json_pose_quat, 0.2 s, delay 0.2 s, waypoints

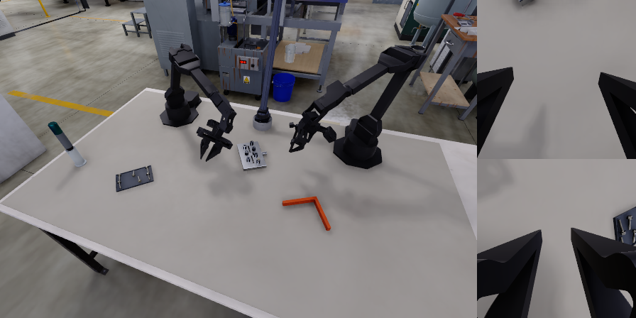R 399 -135 91, 54 -37 -76, 38 -69 61, 22. L 238 192 113, 1 -32 -95, -100 0 -1, 66. Camera 967 231 738, -66 -25 -71, -34 94 -2
{"right": {"position": [0.399, -0.135, 0.091], "rotation": [0.274, 0.893, 0.282, 0.218], "gripper": 0.022}, "left": {"position": [0.238, 0.192, 0.113], "rotation": [0.110, 0.699, -0.697, 0.116], "gripper": 0.066}}

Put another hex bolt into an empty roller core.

{"right": {"position": [0.413, -0.164, 0.092], "rotation": [0.296, 0.895, 0.291, 0.163], "gripper": 0.023}, "left": {"position": [0.238, 0.192, 0.112], "rotation": [0.112, 0.701, -0.695, 0.110]}}
